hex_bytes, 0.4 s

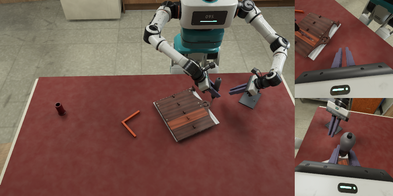R 364 1033 830, 65 76 1, 0 1 -100, 31. L 494 1143 926, -59 75 30, 46 1 89, 15. Base. Camera 1235, -1 79 61, 100 2 0

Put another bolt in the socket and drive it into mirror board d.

66792589780D7EF7E1FF46E89B474C4E658BC6BEAD800800800
